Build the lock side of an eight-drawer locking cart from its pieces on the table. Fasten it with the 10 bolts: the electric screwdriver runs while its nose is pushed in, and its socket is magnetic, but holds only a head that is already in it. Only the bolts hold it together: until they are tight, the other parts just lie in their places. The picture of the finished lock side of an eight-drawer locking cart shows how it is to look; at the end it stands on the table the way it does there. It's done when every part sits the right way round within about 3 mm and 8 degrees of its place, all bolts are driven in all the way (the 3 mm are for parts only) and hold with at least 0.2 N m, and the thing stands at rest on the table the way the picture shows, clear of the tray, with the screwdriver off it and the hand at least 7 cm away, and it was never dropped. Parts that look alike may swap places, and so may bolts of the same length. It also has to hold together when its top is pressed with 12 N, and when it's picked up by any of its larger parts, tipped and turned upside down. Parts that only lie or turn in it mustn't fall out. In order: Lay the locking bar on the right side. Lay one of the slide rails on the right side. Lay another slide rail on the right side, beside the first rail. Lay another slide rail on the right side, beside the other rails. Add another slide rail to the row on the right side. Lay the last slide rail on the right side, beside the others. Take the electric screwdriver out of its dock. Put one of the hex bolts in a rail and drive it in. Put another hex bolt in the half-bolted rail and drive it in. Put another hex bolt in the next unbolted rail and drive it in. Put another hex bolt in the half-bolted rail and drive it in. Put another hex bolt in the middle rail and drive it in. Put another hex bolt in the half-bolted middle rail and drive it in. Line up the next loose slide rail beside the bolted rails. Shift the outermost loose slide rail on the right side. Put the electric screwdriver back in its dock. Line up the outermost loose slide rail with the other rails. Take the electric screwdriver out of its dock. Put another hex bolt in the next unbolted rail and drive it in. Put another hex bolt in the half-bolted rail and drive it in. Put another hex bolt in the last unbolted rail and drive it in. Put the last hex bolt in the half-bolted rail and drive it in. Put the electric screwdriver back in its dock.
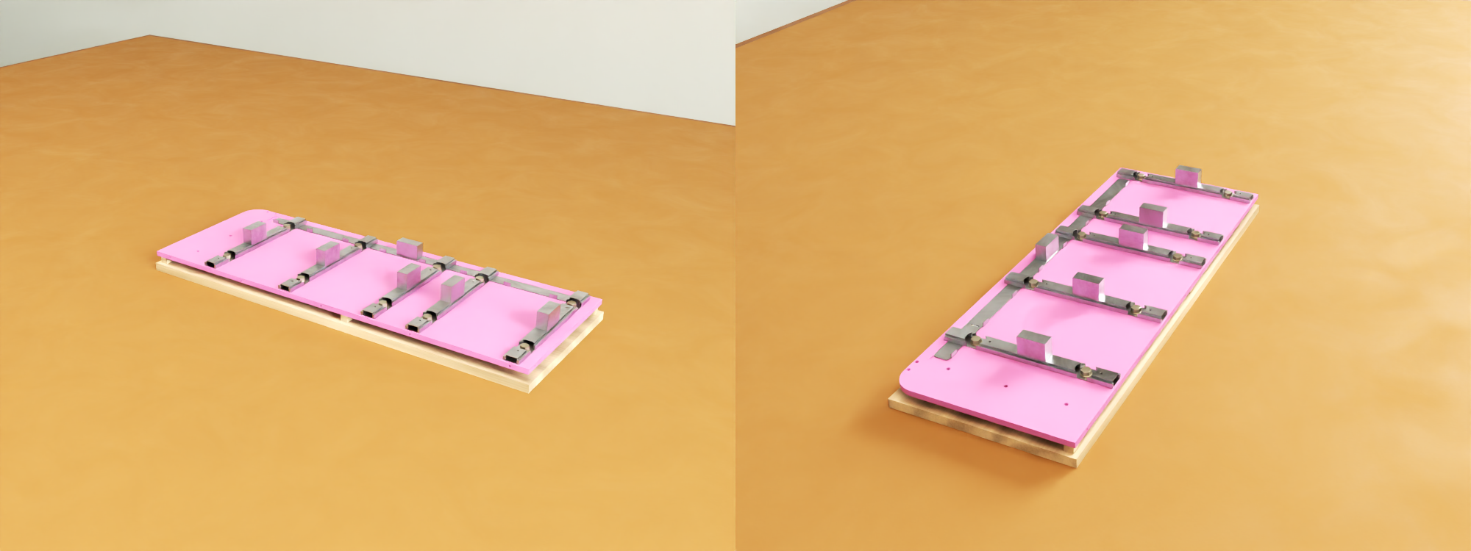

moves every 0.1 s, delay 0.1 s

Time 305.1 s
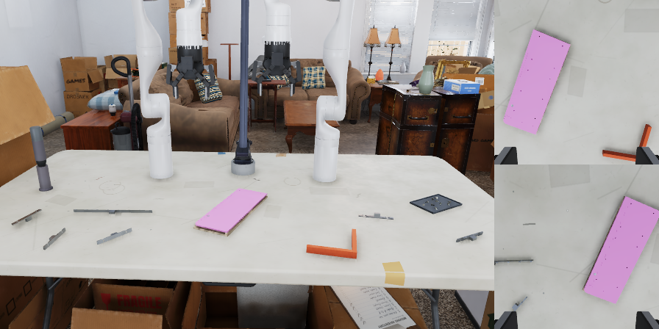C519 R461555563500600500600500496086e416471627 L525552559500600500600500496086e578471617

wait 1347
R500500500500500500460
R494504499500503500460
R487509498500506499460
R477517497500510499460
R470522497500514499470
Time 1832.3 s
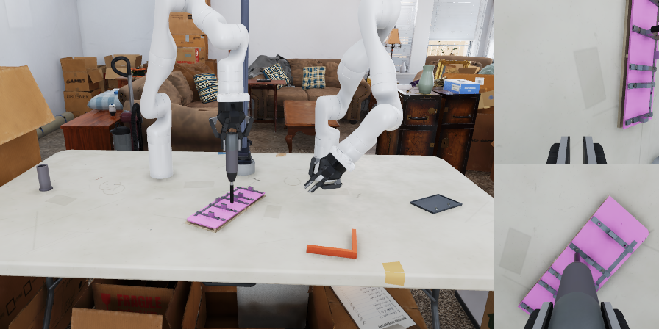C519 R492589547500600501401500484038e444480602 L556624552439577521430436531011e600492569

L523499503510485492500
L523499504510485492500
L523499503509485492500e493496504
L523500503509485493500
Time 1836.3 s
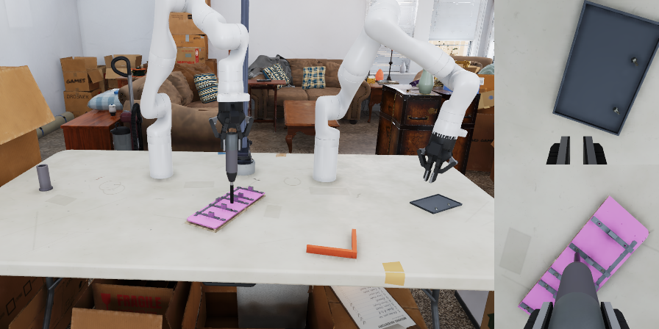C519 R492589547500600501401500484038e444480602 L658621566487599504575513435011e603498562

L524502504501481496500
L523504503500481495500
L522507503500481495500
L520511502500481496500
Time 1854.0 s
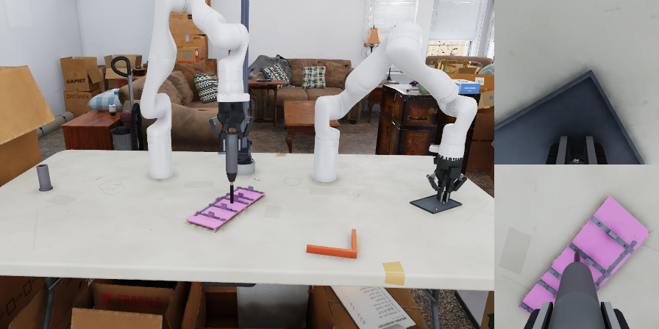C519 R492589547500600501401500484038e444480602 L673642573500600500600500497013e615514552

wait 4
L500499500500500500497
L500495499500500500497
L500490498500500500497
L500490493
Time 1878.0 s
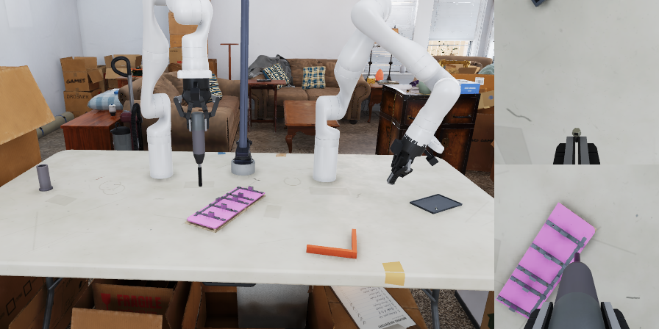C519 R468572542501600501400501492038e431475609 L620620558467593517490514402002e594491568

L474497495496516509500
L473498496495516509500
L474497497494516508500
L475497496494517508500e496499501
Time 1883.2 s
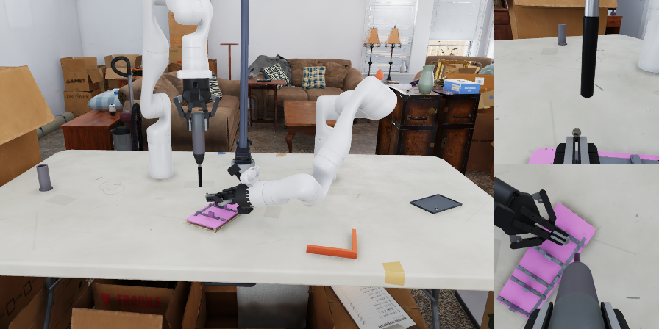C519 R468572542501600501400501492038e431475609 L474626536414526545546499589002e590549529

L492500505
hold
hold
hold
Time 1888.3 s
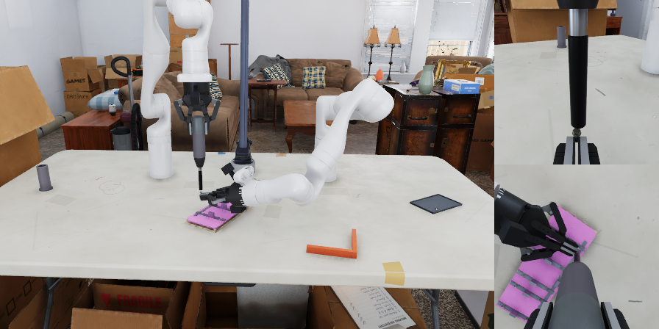C519 R468575540501600501400501493038e432476607 L471627538414526544546500589002e588550528

hold
R500500500
hold
hold
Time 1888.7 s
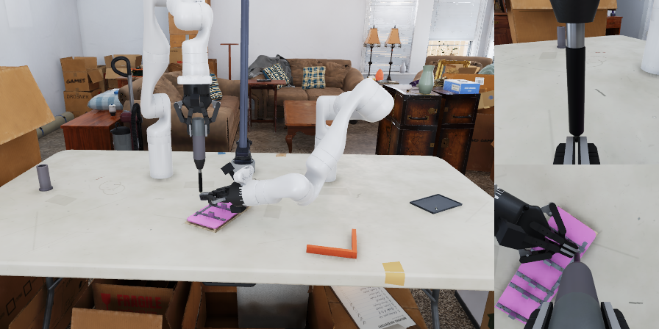C519 R468576539501600501400501493038e433476607 L471627538414526544546500589002e588550528

hold
R500499500
hold
R500500500
hold
R501500500
hold
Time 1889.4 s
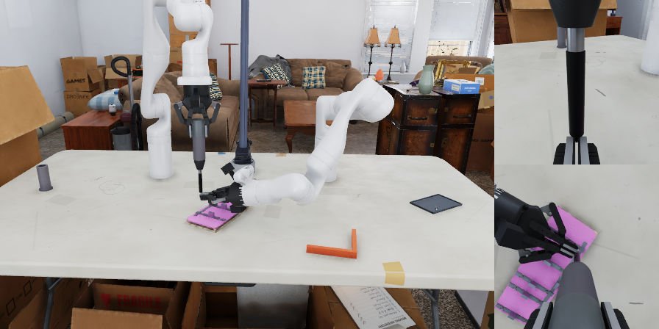C519 R468576539501600501400501493038e433476607 L471627538414526544546500589002e588550528

hold
hold
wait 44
L500500500499500500506
hold
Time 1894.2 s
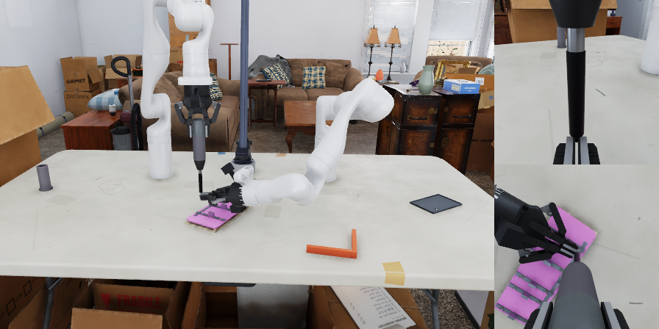C519 R468576539500600501400500493038e433476607 L471627538414526544546500589002e588550528

L500500500500500500500
hold
hold
hold
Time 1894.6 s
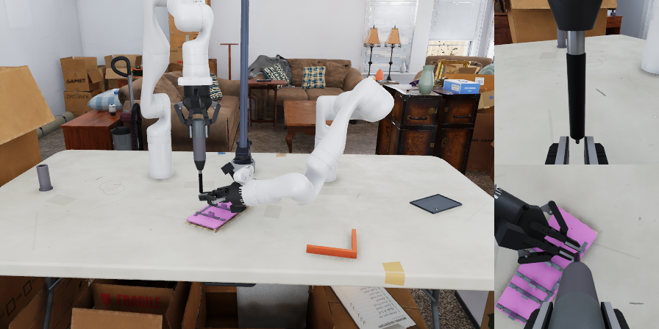C519 R468577539501600501400501493038e433476607 L471627538414526544546500589012e589550528

hold
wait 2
L503500498
L506500496
L510500494499500498500
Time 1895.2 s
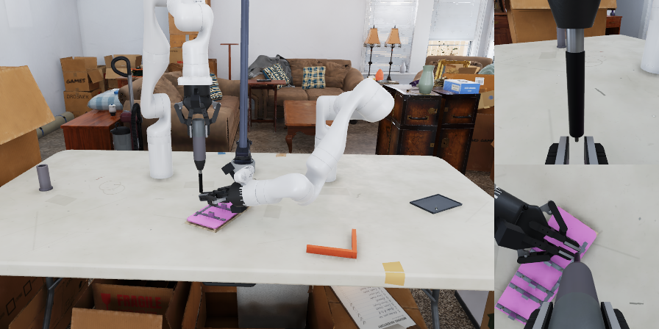C519 R468577539501600501400501493038e433476607 L471627538414526544546500589012e589550528

L513500493497501495488
R499505501 L516502491495502490500
R499513503 L518505489493503486500
R499522503 L515510490492503485500
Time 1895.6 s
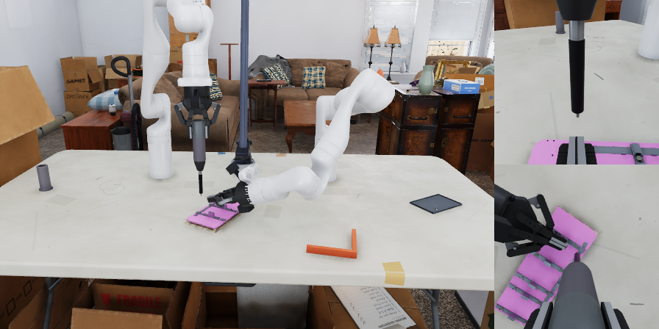C519 R468579540500600501400501493038e433476606 L478628534419540544548500588000e587540531

R500524502 L512516491492503486500
R500523501 L507517495494502490500
R500518500 L503513498
R500510500 L501511500
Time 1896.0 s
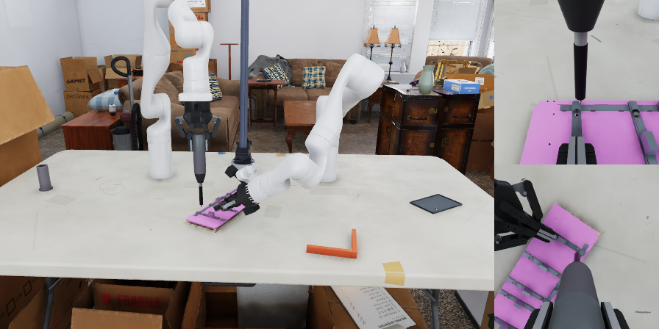C519 R468589540501600501400501493038e434477604 L482634531427554542550500586000e581534533

R500503500 L499510500
L499506500
hold
L500500500
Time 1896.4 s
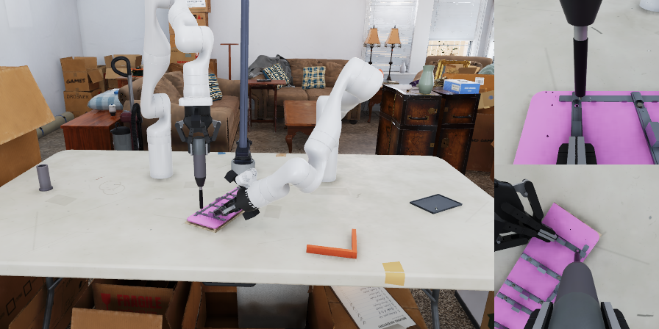C519 R468590540501600501400501493038e435477603 L481637532427554542550500586000e581536532

hold
hold
hold
L500500500
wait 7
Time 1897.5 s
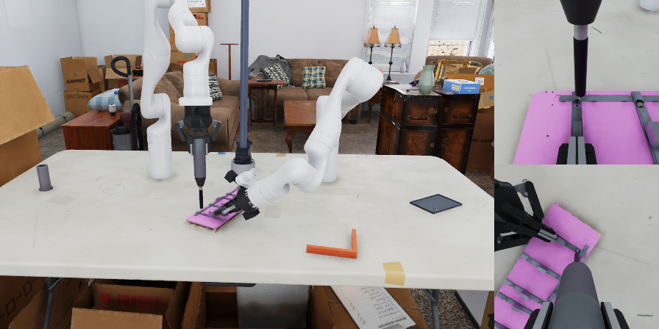C519 R468590540501600501400501493038e435477603 L481637532427554542550500587000e581536533

hold
hold
hold
hold
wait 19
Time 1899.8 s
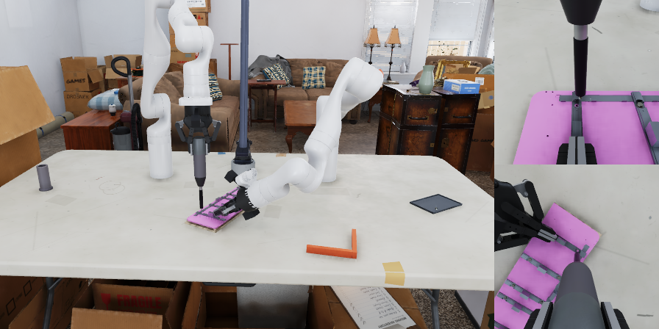C519 R468590540501600501400501493038e435477603 L481637532427554542550500587000e581536533

hold
hold
hold
hold
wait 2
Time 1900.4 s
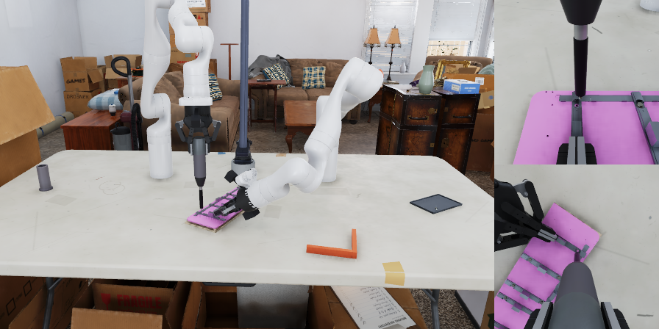C519 R468590540501600501400501493038e435477603 L481637532427554542550500587000e581536533

hold
hold
hold
hold
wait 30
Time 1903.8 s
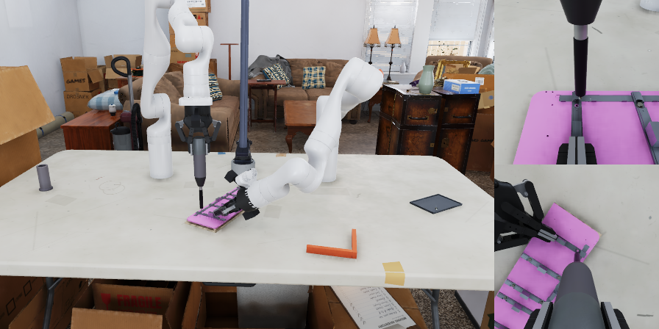C519 R468590540501600501400501493038e435477603 L481637532427554542550500587000e581536533

hold
hold
hold
hold
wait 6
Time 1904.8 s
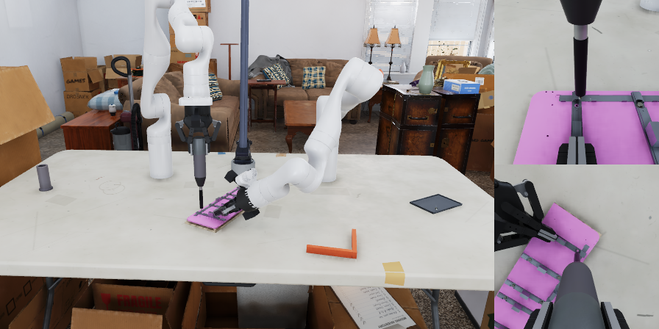C519 R468590540501600501400501493038e435477603 L481637532427554542550500587000e581536533

hold
hold
hold
hold
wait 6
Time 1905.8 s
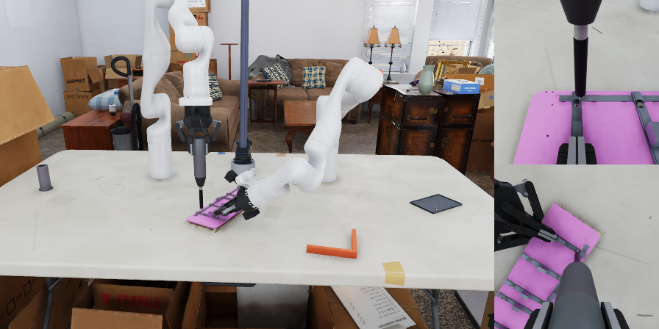C519 R468590540501600501400501493038e435477603 L481637532427554542550500587000e581536533

hold
hold
hold
hold
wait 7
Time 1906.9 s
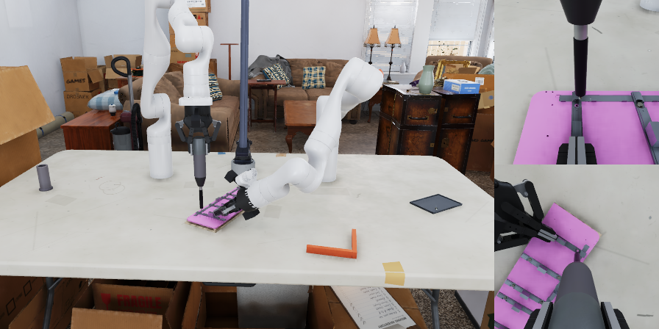C519 R468590540501600501400501493038e435477603 L481637532427554542550500586000e581536533

hold
L500501500
L501503500
L502506500
L502507499
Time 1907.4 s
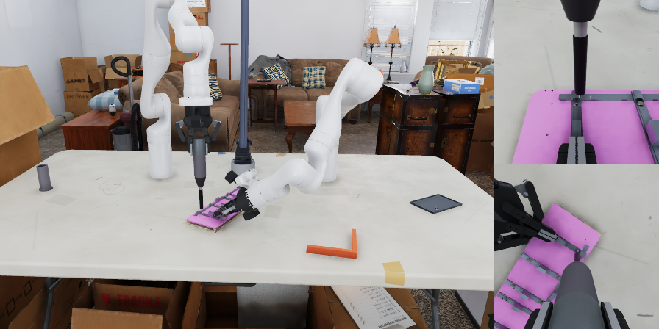C519 R468590540501600501400501493038e435477603 L482638532427554542550500586000e581537532

L502508499
L502509499
hold
hold
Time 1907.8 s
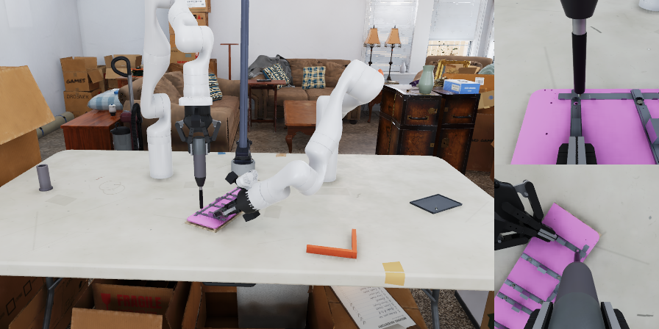C519 R468590540501600501400501493038e435477603 L482638532427553542551501586000e582538532

hold
hold
hold
hold
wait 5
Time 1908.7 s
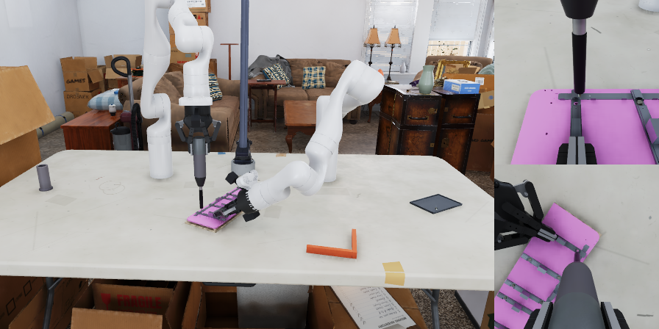C519 R468590540501600501400501493038e435477603 L482638532427553543551501586000e582538532

Le516514495
hold
hold
hold
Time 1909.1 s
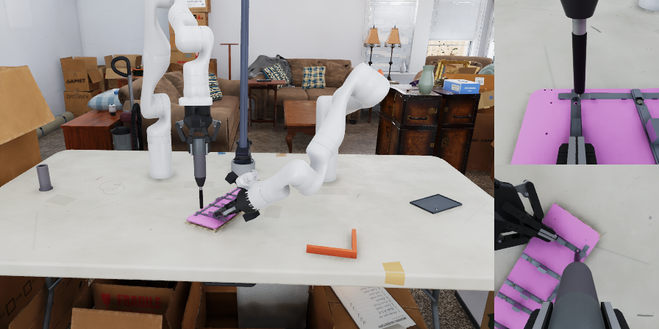C519 R468590540501600501400501493038e434477603 L482638532427553543551501586000e586541531

hold
hold
hold
hold
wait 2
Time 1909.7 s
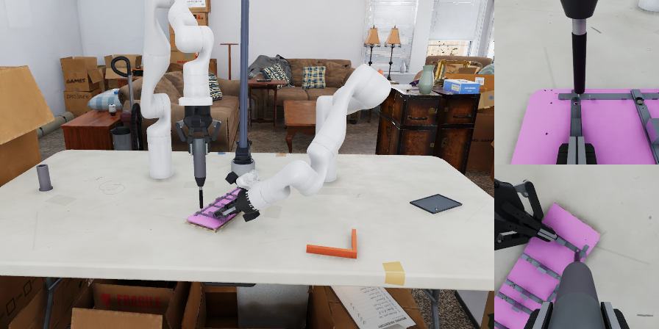C519 R468590540501600501400501493038e435477603 L482638532427553543551501586000e586541531

hold
hold
hold
hold
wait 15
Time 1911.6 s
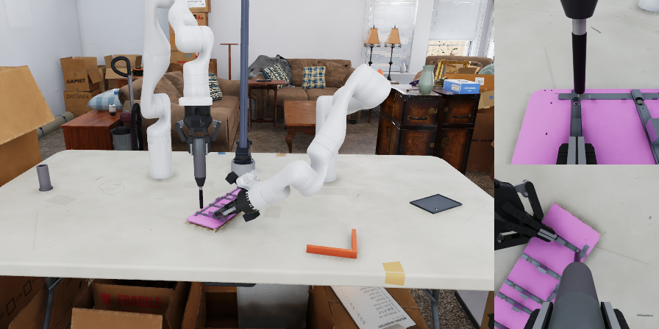C519 R468590540501600501400501493038e435477603 L482638532427553543551501586000e586541531

hold
hold
hold
hold
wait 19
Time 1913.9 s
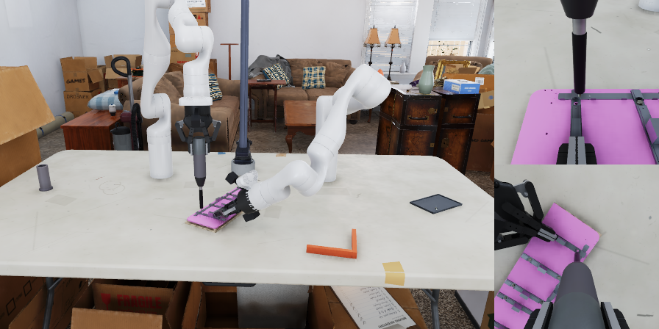C519 R468590540501600501400501493038e435477603 L482638532427553543551501586000e586541531

hold
hold
hold
hold
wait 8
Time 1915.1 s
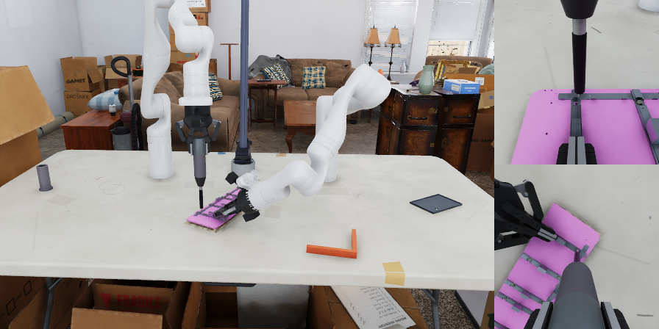C519 R468590540501600501400501493038e435477603 L482638532427553543551501586000e586541531

hold
hold
hold
hold
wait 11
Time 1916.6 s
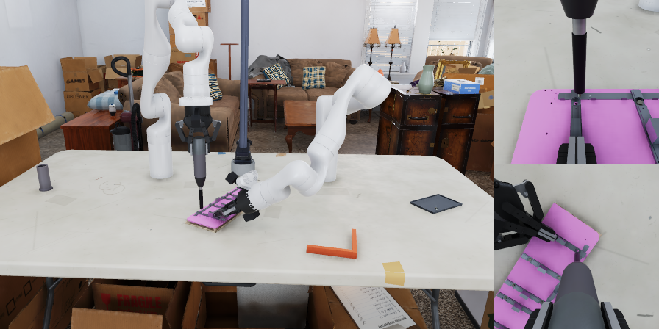C519 R468590540501600501400501493038e435477603 L482638532427553543551501586000e586541531

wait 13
R500500499
R500500498
R500501498
R500501498
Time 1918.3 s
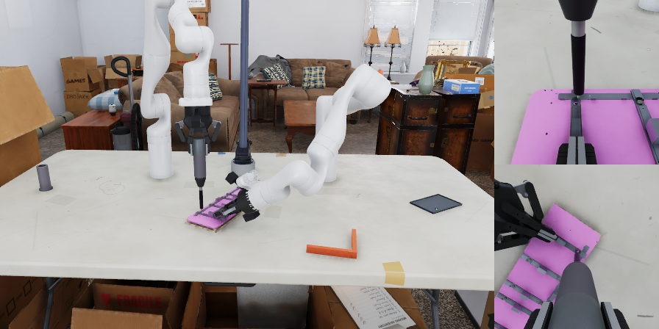C519 R468591540500600501400501493038e435477603 L482638532427553542551501586000e586541531

R500501498
R499501499
hold
R500500500
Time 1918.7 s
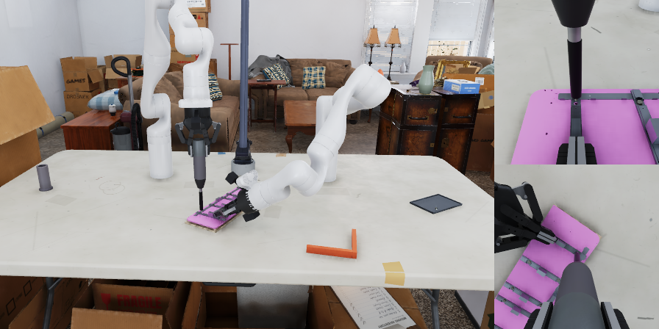C519 R468592539501600501400501493038e435478602 L482638532427553542551501586000e586541531

hold
hold
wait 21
R500500500
R500501500
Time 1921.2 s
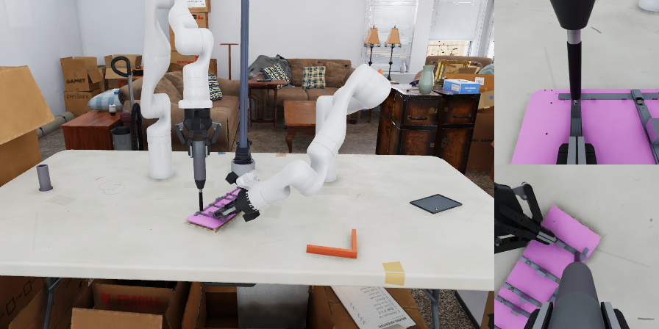C519 R468592539501600501400501493038e435478602 L482638532427553542551501586000e586541531

R500502500
R500501500
R500500500
R500500500
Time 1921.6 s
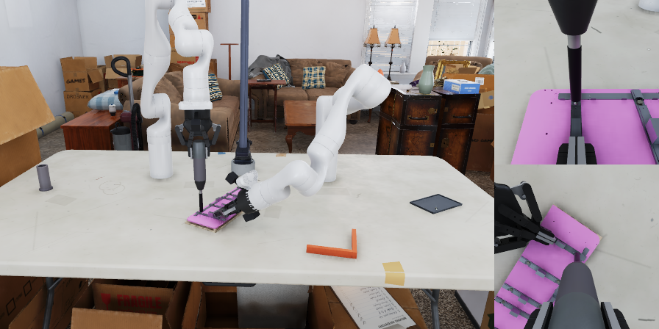C519 R468593539501600501400501493038e435478602 L482638532427553542551501586000e586541531

R500500500
hold
R500499500
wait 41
R500499500
R500500500
R500501500
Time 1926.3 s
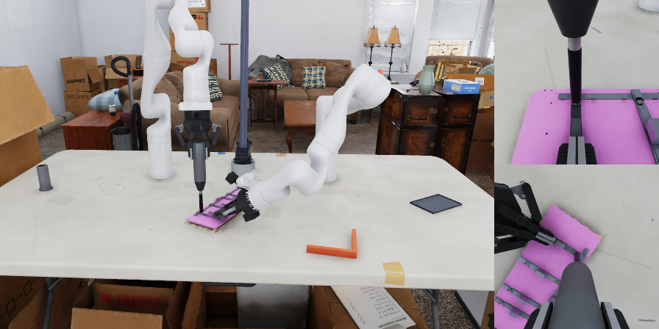C519 R468593539501600501400501493038e435478602 L482638532427553542551501586000e586541531

R500502500
R500501501
R500501500
hold
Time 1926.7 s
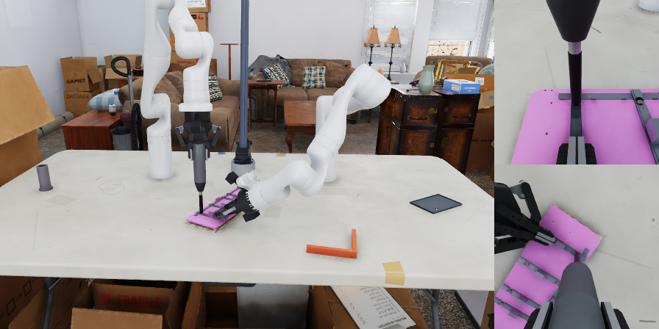C519 R468594539501600501400501493038e436478601 L482638532427553542551501586000e586541531

R500501500
hold
hold
hold
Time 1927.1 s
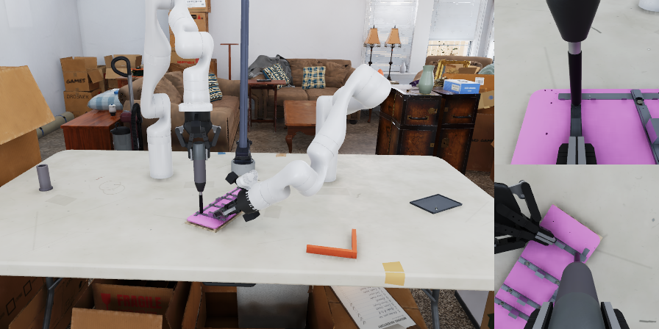C519 R468594539501600501400501493038e435478601 L482638532427553542551501586000e586541531

Re497501497
hold
hold
hold
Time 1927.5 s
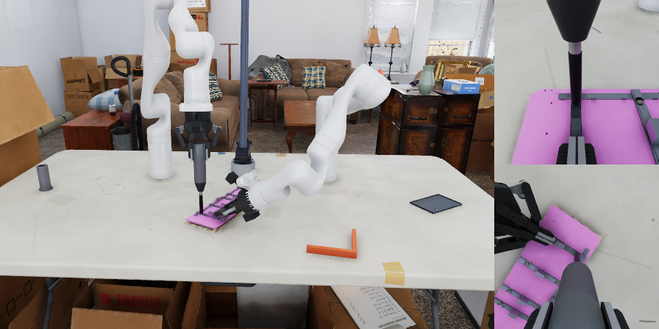C519 R468594539500600501400500493038e435478601 L482638532427553542551501586000e586541531

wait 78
R500501500
R500502500
R500505500
R500506501
